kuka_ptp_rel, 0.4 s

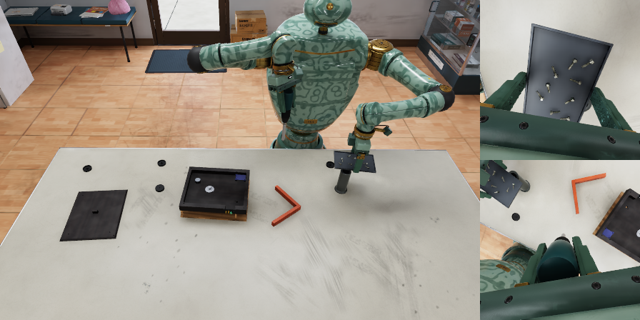R joints 122 48 -77 123 145 -115 77, 423 -154 333, 19 16 -97, 64 -77 0, 37. L joints 95 34 -88 111 -132 110 122, 463 117 121, 0 1 -100, 99 -16 0, 96. Torso joints 245. Base. Camera 1410 -311 991, -74 0 -68, 0 100 0

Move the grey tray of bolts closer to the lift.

R: PTP_REL {A1 0.02, A2 -0.05, A3 -0.01, A4 -0.07, A5 0.01, A6 -0.02, A7 -0.01}
R: GRIP(0.1)
L: PTP_REL {A1 -0.77, A2 -15.40, A3 -0.18, A4 -7.46, A5 -1.97, A6 1.32, A7 6.66}
L: GRIP(85.6)
